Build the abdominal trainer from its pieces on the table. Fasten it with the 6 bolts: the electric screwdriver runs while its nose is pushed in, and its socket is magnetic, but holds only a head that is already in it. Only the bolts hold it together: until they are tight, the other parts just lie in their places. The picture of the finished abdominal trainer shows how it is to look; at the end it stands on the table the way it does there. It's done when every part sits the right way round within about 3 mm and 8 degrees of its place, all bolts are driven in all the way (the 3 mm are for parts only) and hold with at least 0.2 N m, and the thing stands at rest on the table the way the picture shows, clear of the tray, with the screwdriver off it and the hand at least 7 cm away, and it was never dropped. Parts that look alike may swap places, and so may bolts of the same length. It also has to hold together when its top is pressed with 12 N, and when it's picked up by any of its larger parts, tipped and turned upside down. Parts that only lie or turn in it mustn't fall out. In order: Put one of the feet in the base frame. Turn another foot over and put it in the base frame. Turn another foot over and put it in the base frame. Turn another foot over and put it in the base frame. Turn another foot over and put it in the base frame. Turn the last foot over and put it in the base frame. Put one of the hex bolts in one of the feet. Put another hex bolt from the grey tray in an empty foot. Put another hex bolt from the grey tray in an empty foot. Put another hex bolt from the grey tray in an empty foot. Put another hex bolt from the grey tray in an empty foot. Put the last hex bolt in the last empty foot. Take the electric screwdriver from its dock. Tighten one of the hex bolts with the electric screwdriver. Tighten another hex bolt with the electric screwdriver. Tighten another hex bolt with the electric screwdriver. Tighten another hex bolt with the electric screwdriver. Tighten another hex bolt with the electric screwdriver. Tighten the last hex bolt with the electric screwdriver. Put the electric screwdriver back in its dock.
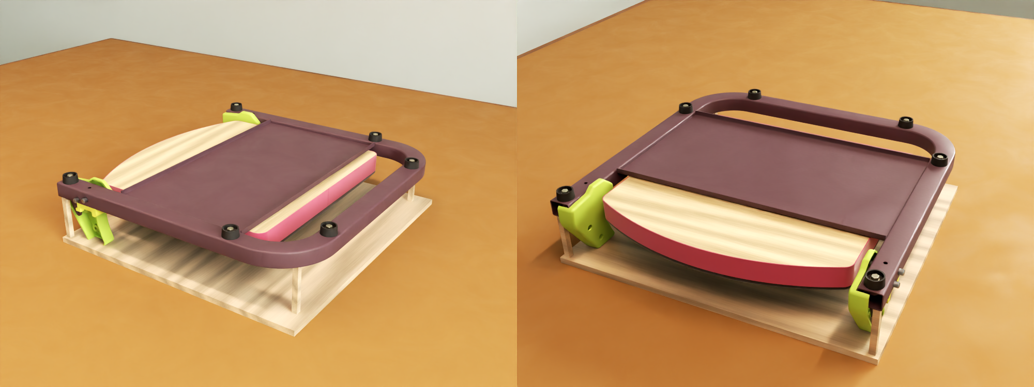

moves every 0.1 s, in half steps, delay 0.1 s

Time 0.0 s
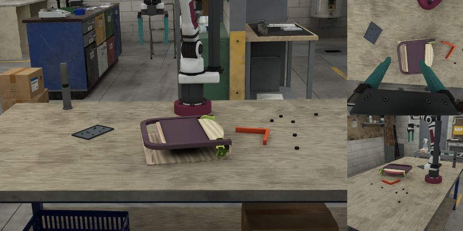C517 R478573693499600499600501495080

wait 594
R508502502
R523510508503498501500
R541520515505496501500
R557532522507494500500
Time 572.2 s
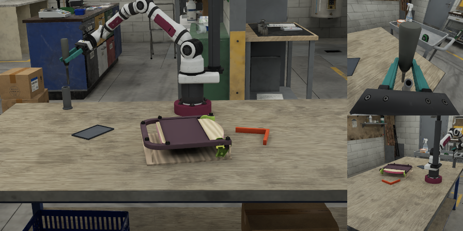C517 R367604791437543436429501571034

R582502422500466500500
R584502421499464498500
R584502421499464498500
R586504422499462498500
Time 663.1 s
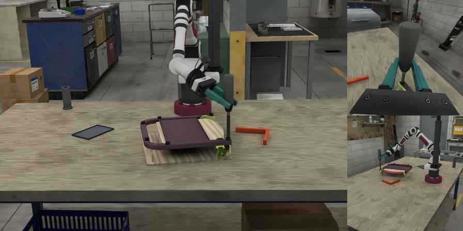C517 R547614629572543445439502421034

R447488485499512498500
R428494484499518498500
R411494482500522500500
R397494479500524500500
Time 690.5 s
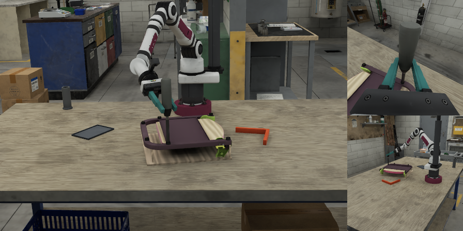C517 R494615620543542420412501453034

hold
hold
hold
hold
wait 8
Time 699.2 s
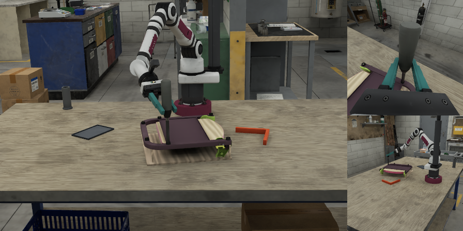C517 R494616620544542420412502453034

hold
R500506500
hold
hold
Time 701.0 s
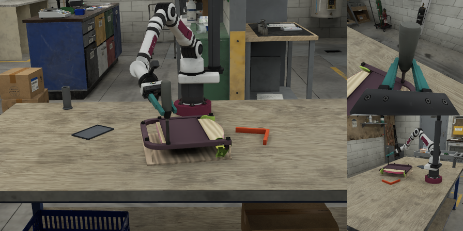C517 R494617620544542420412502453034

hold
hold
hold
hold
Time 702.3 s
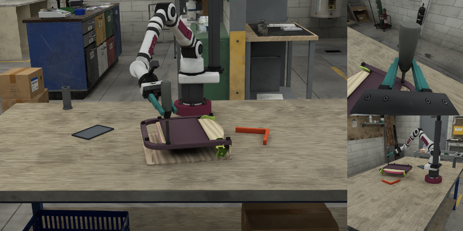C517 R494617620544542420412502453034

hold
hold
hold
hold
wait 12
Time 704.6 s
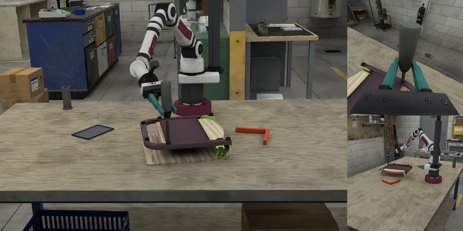C517 R494617620544542420412502453034

hold
hold
hold
hold
hold
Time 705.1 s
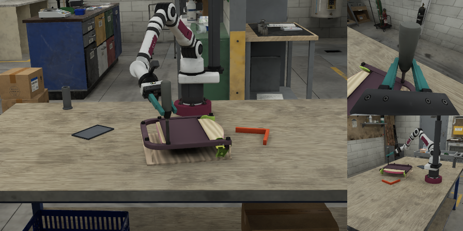C517 R494617620544542420412502453034

hold
hold
hold
hold
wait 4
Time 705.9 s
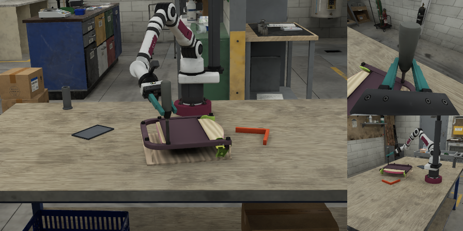C517 R494617620544542420412502453034

hold
hold
hold
hold
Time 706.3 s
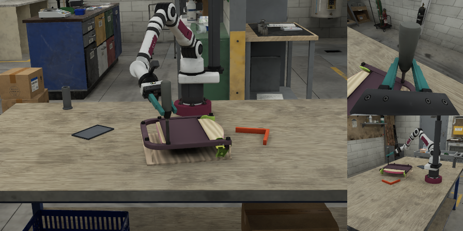C517 R494617620544542420412502453034

hold
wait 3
R500500500
R500492500
R500486500
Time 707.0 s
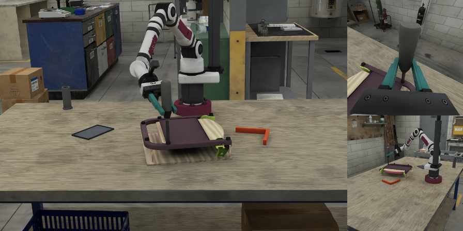C517 R494617620544542420412502453034

R500480500
R488474507500502500500
R474480515500504500500
R458484522500508500500
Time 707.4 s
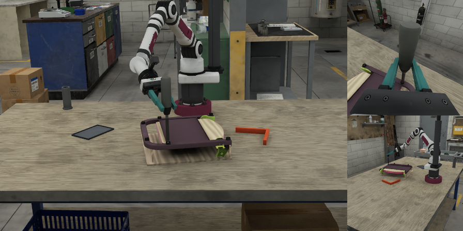C517 R493613621543543420412502453034

R448488526500510500500
R446490527499510498500
R450492525500508500500
R457496521500506500500
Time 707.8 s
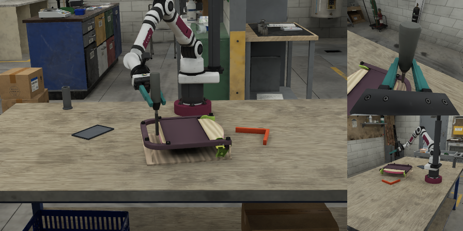C517 R483611626538542418409502459034

R466500517500504500500
R478500510500504500500
hold
hold
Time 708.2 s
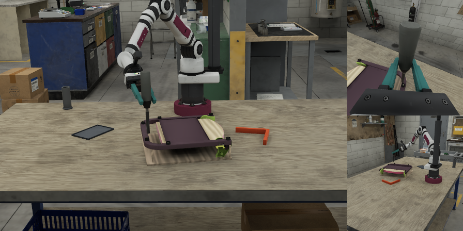C517 R476611630535542416408502462034

hold
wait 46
R498502501
R497506502
R495508503
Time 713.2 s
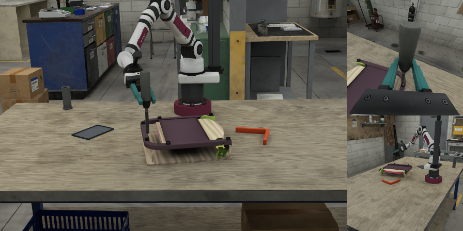C517 R476611630535542416407502462034

R497508502
R497508502
R498508504
R498506504
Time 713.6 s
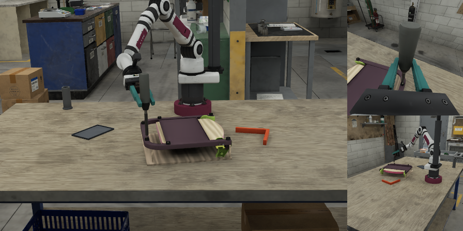C517 R475613630535542416407502462034

R501504502
hold
R500500500
hold
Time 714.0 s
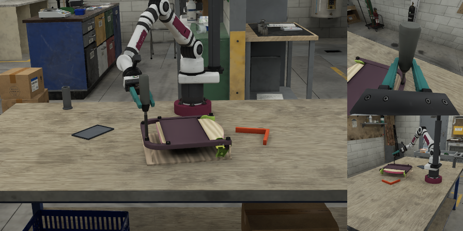C517 R475614631535542416407502462034

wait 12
R500500500
R500502500
hold
R500502500
hold
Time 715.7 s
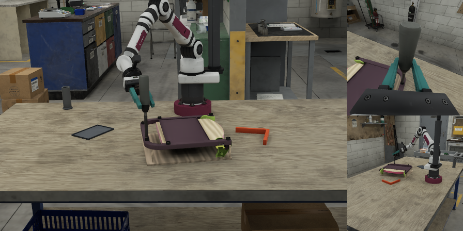C517 R475614630535542416407502462034

R500502500
R500502500
hold
hold
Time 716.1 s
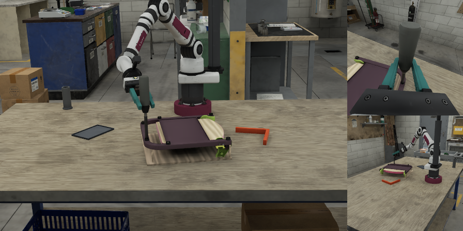C517 R475615630535542416407502462034

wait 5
R500502500
hold
R498504501
hold
R500506500
hold
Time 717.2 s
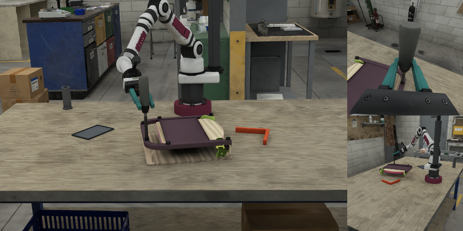C517 R475615631535542416407502462034

hold
R503504501
hold
R503504501
R503504501
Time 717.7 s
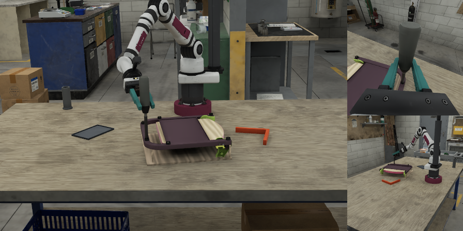C517 R475615631535542416407501462034

R503502501
R503500501
hold
hold
hold
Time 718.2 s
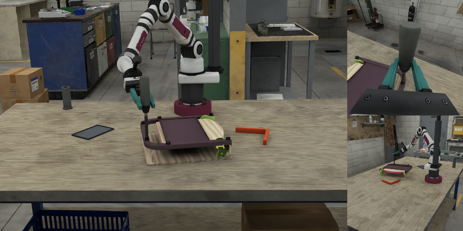C517 R475615631535542416407501462034

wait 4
R498502501
R497502499
R497502499
R499502498
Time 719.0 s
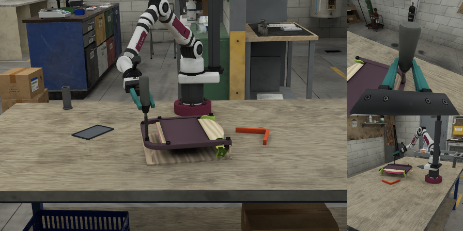C517 R475615631535542416407502462034

hold
R502500499
hold
R503500501
R501502502
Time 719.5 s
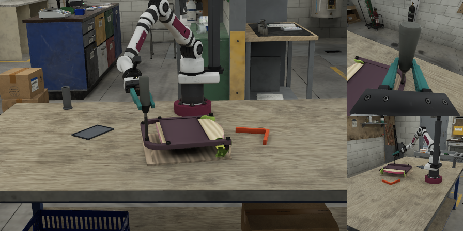C517 R475615630535542416407502462034

R499500503
hold
R498502501
hold
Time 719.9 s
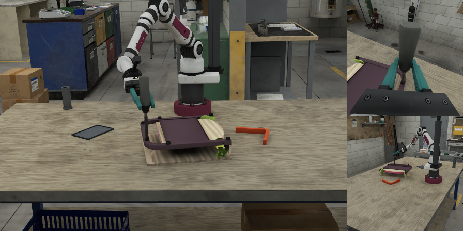C517 R475615631535542416407502462034

R497502499
R499500498
hold
R502500499
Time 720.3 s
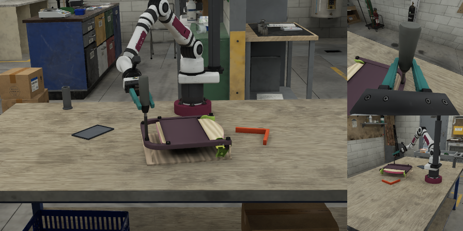C517 R475615631535542416407502462034

hold
hold
hold
hold
hold
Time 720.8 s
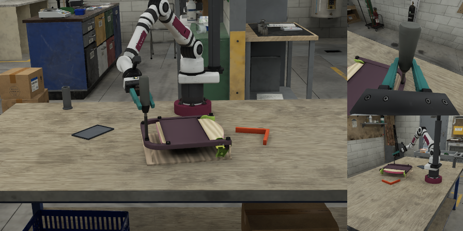C517 R475615631535542416407502462034

hold
R501502497
hold
R502500499
hold
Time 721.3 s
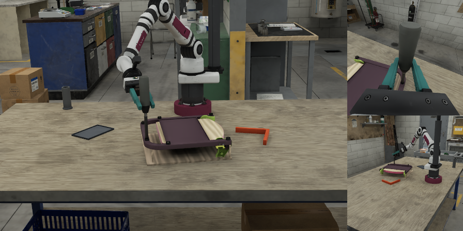C517 R475615630535543417407502462034

R503500501
hold
R502500503
R499502503
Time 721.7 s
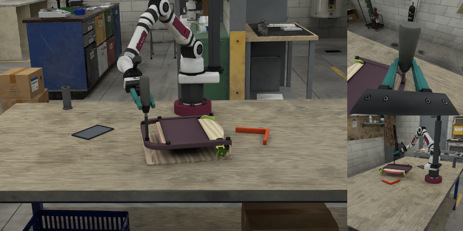C517 R475615631535542416407501462034

R497500502
hold
R496502500
hold
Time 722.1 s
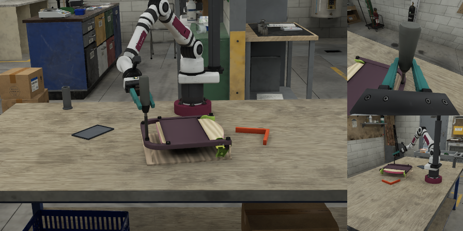C517 R475615631535542416407502462034

R499500498
R500500496
hold
R501500497
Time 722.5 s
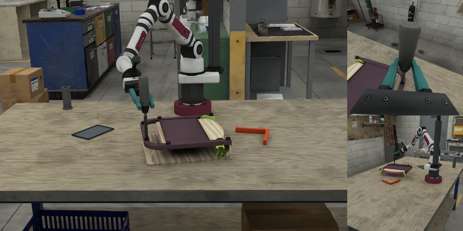C517 R474615631535543417407502462034

R502500496
R502500499
R501500502
R501500502
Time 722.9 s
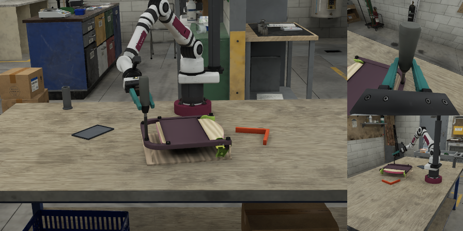C517 R475615630535543416407502462034

hold
hold
hold
hold
hold
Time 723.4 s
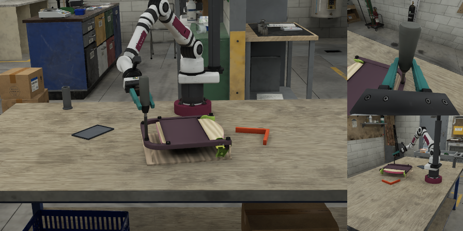C517 R475615631535543416407501462034

R500502500
R500504500
R502506499
hold
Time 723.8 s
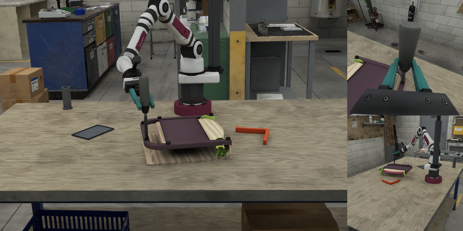C517 R475615631535542416407501462034

hold
hold
R500504500
R500506500
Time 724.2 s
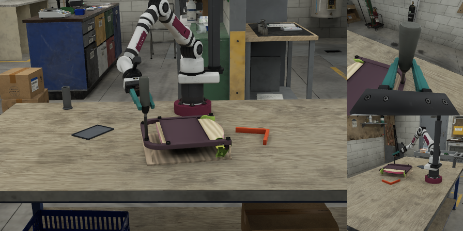C517 R475616631535543416407501462034

hold
hold
hold
hold
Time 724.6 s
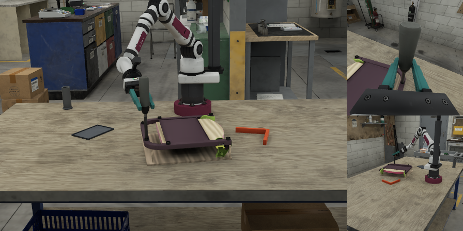C517 R475616631535542416407501462034

R502506499
hold
hold
hold
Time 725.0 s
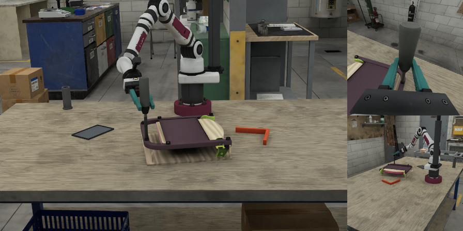C517 R475616631535542416407501462034

hold
R502506499
hold
hold
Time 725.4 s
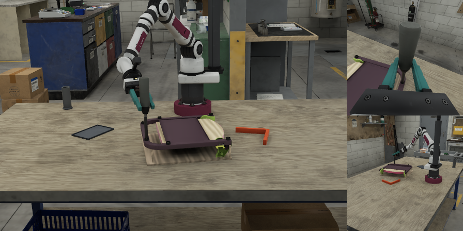C517 R475616631535542416407501462034

hold
hold
hold
hold
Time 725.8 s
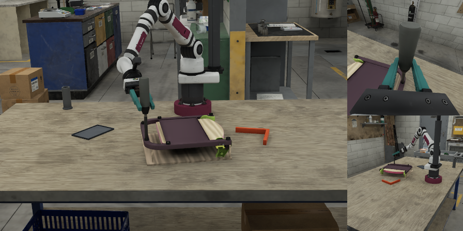C517 R475616631535542416407501462034

hold
hold
R502506499
R502508499
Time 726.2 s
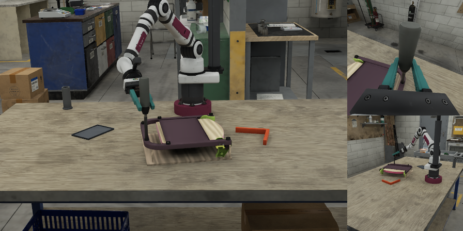C517 R475616631535542416407501462034

hold
hold
hold
R502506499
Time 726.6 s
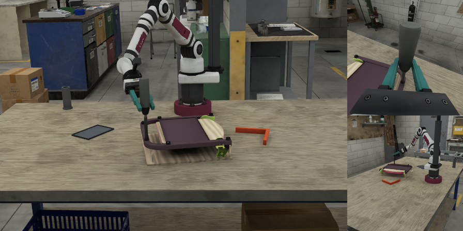C517 R475617631535543416407501462034

hold
R502508499
hold
hold
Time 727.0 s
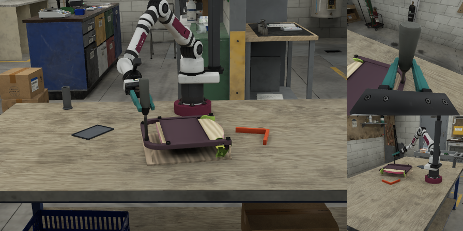C517 R475617631535542416407501462034

hold
hold
R502506499
R502508499
